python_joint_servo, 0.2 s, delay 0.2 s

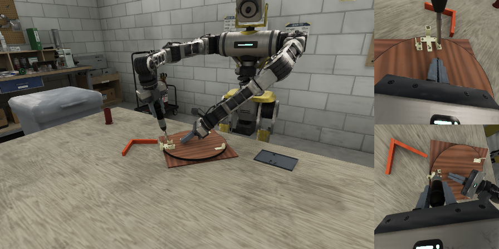R joints 85 18 -88 34 -87 99 -45, 566 -226 182, -24 5 -97, -85 47 24, 30. L joints 77 -2 -129 67 -13 -7 -70, 493 -153 34, 36 -70 -61, -90 -44 -1, 2. Torso joints 434. Base. Camera 1280 328 481, -80 -47 -37, -49 87 -4
right.servo_j([1.477, 0.314, -1.528, 0.586, -1.512, 1.736, -0.792])
right.gripper.move(0.030)
left.servo_j([1.339, -0.035, -2.254, 1.165, -0.219, -0.130, -1.225])
left.gripper.move(0.002)
torso.move(0.434)
base.move(0.000, 0.000, 0.000)

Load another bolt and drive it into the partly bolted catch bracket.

right.servo_j([1.476, 0.290, -1.528, 0.530, -1.511, 1.738, -0.825])
right.gripper.move(0.020)
left.servo_j([1.316, -0.068, -2.290, 1.108, -0.200, -0.095, -1.216])
left.gripper.move(0.000)
torso.move(0.433)
